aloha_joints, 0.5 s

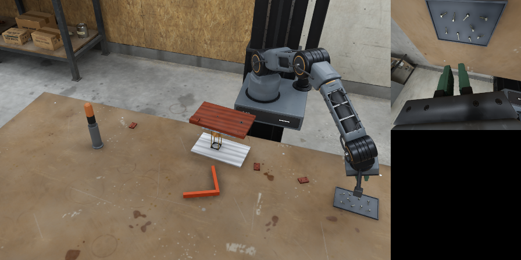R joints -36 57 60 28 74 19, 471 410 119, -37 29 -88, 5 -94 -33, 13. Torso joints 460. Base. Camera 1387 123 979, -72 -24 -65, -32 95 0
[-0.635, 0.992, 1.047, 0.492, 1.284, 0.333, 0.14, 0.460, 0.000, 0.000, 0.000]

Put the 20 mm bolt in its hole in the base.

[-0.736, 1.168, 0.827, 0.248, 1.340, 0.626, 0.14, 0.460, 0.000, 0.000, 0.000]
